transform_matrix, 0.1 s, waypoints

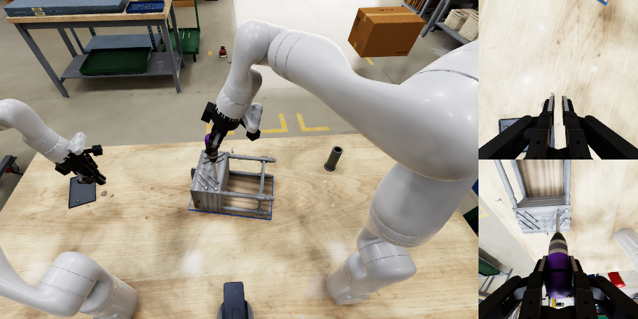R 379 38 333, 10 38 -92, -97 26 0, 33. L 434 454 126, 0 -33 -95, -96 -27 9, 12. Camera -84 -5 821, 63 -4 -77, -7 -100 0
right matrix: -0.238 -0.966 0.104 0.379 -0.889 0.259 0.377 0.038 -0.391 -0.003 -0.920 0.333; gripper: 0.033
left matrix: 0.281 -0.960 -0.001 0.434 -0.908 -0.265 -0.325 0.454 0.312 0.093 -0.946 0.126; gripper: 0.012

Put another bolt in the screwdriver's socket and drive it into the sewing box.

right matrix: -0.231 -0.968 0.097 0.379 -0.890 0.251 0.381 0.038 -0.393 0.002 -0.919 0.333; gripper: 0.022
left matrix: 0.370 -0.929 0.000 0.423 -0.922 -0.367 -0.122 0.537 0.114 0.045 -0.992 0.092
